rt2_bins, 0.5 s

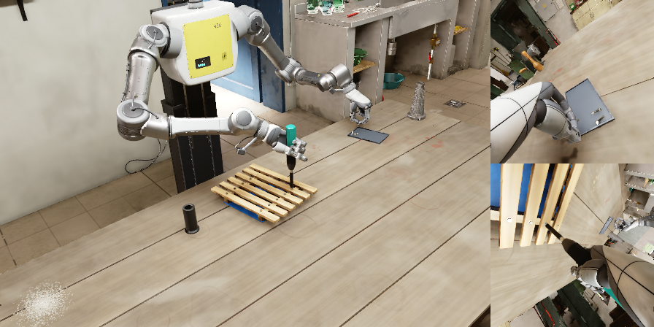R 728 -67 187, 95 21 -25, -31 82 -49, 0, tips 25 83 120, 25 78 90, 5 49 78, -12 46 76. L 485 501 36, 0 0 -100, -95 -32 0, 0, tips 19 -44 122, 20 -57 122, 7 -49 67, -11 -47 60. Base. Camera 1603 -912 876, -71 50 -50, 61 79 -7

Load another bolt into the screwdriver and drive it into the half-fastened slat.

0 128 128 134 128 128 128 255 128 128 128 128 128 128 128 128 128 128 128 128 131 123 149 133 124 123 255 128 128 128 128 128 128 128 128 128 128 128 128 128 128 128
